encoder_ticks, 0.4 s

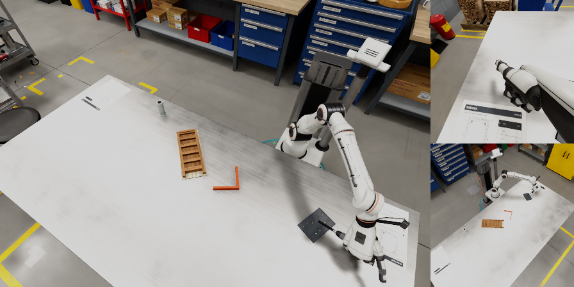R joints -34 22 78 -6 58 37, 600 476 793, -27 55 -79, 92 -10 -38, 0, tips 92 136 113, 31 59 95, 7 55 90, -17 53 79, -41 61 93. Torso joints 179. Base. Camera 1151 51 1847, -54 -32 -78, -51 86 0
1656,2303,2941,1976,2708,2471,0,92,136,113,31,59,95,7,55,90,-17,53,79,-41,61,93,179,0,0,2048

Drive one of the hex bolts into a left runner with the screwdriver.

1654,2303,2948,1971,2700,2477,0,91,136,113,32,62,91,7,58,86,-17,54,77,-41,62,92,179,0,0,2048
